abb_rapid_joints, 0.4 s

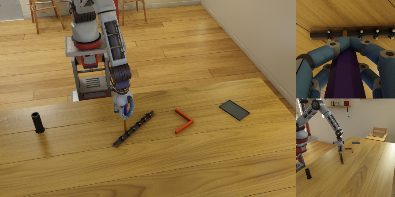R joints -12 49 99 3 32 -119, 768 130 148, -2 2 -100, -62 78 3, 0, tips 21 -1 143, 18 10 146, -18 6 144, -18 -7 145. Torso joints 531. Base. Camera 1806 4 1125, -74 17 -64, 22 98 1
MoveAbsJ [-12.4,49.1,99.5,2.6,32.4,-118.6], vmax, fine, tool0;
g_MoveTo 0.0;
Set_thumb [20.8,-0.5,142.8];
Set_index [18.4,9.7,145.7];
Set_middle [-18.4,6.2,143.8];
Set_ring [-18.4,-7.0,145.2];
Set_torso [530.6];
Set_base [0.0,0.0,0.0];

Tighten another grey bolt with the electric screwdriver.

MoveAbsJ [-12.5,49.7,99.5,2.5,31.9,-118.4], vmax, fine, tool0;
Set_thumb [17.7,17.1,131.5];
Set_index [18.4,-26.6,121.7];
Set_middle [-18.4,-23.3,123.4];
Set_ring [-18.4,27.8,121.2];
